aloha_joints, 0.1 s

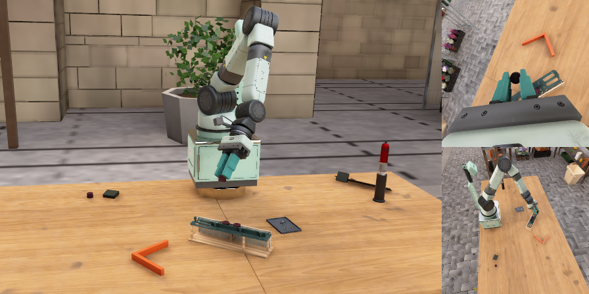R joints -31 33 -32 126 -107 17 -5, 490 -104 242, 51 -47 -72, -82 -51 -25, 22. Camera 1820 -398 693, -94 20 -26, 20 98 3
[-0.543, 0.574, -0.552, 2.207, -1.861, 0.300, -0.089, 0.24]

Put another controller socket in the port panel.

[-0.492, 0.632, -0.487, 2.171, -1.943, 0.207, -0.117, 0.19]
